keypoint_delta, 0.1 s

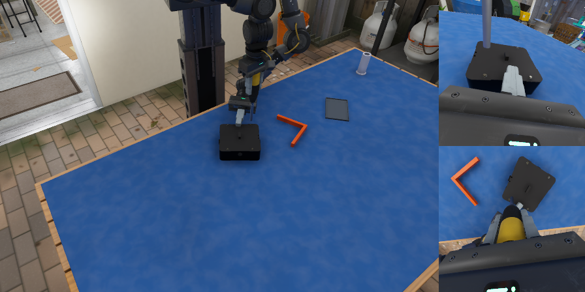R 106 634 934, 0 100 0, -78 -1 -63, 36. L 59 810 959, -21 20 -96, -98 -1 22, 0. Base. Camera 873, -1 70 72, 100 2 0

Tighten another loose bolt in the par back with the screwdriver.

R500503455472500477528500522 L501506500495508503504507501 B500500500
